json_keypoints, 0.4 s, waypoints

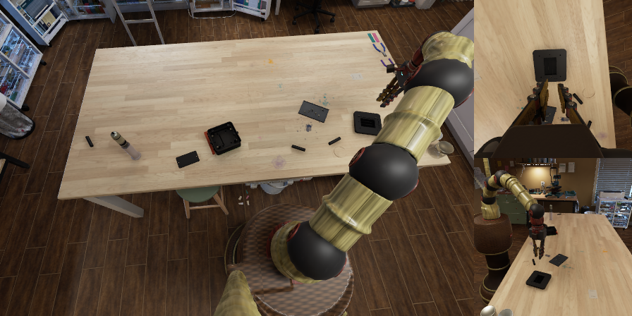R 608 -537 202, -2 2 -100, -97 25 2, 22. Base. Camera 39 178 966, 41 -3 -91, -9 -100 0
{"arm": {"points": [610.0, -538.9, 321.7, 628.5, -542.2, 201.3, 587.9, -531.8, 202.1]}, "base": [0.0, 0.0, 0.000]}

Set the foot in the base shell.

{"arm": {"points": [610.7, -566.2, 183.9, 629.5, -571.3, 63.6, 589.1, -560.4, 64.1]}}
